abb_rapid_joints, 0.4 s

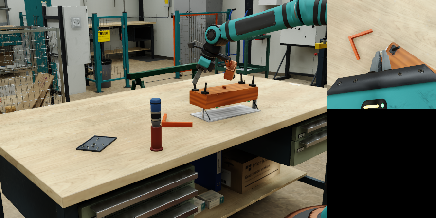R joints -13 -1 106 7 49 146, 717 167 174, 41 19 -89, 65 -74 14, 6. Camera -587 1229 505, 80 -54 -26, -57 -82 -2
MoveAbsJ [-12.7,-0.8,105.9,6.6,49.0,145.8], vmax, fine, tool0;
g_MoveTo 6.0;

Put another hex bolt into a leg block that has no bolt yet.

MoveAbsJ [-7.1,-2.5,109.8,15.1,43.1,151.1], vmax, fine, tool0;
g_MoveTo 0.0;
